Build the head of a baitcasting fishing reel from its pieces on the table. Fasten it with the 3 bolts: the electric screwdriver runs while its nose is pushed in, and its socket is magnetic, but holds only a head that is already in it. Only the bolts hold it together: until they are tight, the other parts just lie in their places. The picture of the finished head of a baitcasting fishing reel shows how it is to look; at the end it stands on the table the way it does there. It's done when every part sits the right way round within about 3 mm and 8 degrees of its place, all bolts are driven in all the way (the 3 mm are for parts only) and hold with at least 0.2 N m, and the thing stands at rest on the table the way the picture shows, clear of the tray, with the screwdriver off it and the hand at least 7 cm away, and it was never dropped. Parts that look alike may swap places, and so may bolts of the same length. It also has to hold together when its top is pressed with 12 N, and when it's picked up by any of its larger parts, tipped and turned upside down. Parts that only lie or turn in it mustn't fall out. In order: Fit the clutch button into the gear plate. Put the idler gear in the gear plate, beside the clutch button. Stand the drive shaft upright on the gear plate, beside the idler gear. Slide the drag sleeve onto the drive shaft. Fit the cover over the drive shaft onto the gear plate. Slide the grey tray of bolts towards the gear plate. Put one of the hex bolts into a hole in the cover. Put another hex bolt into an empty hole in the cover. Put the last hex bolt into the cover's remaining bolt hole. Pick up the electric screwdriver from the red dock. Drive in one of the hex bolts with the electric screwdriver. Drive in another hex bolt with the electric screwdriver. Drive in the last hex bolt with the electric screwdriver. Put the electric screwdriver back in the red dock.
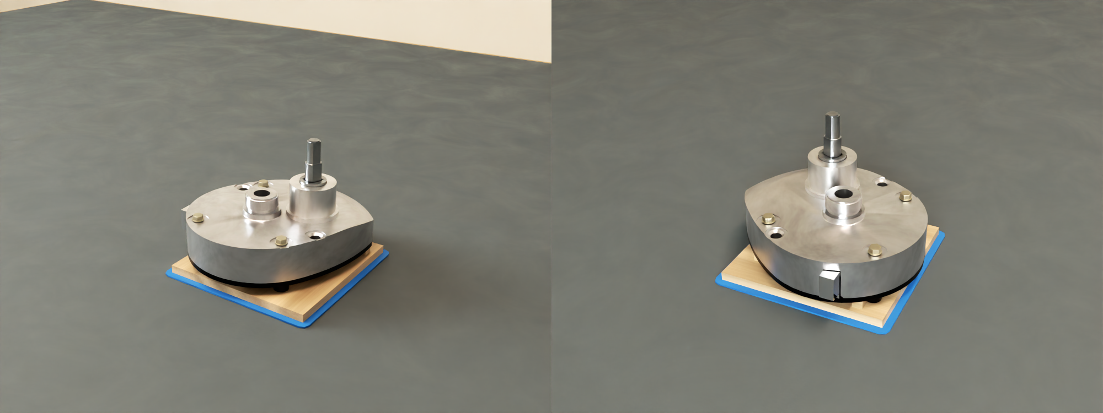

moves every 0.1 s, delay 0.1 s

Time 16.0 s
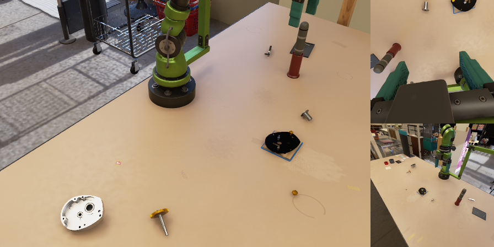C542 R586627505500600500436499423094e510582521

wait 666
R500500502
R500498511
R500497521501501501460
R501496531502504502460
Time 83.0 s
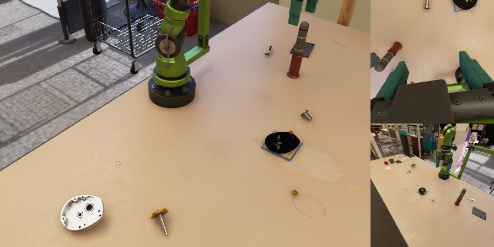C542 R586626508500600500436500423094e510582522

R501495538503506503460
R500495545504509504460
R500495550506512506466
R501496552507513506500
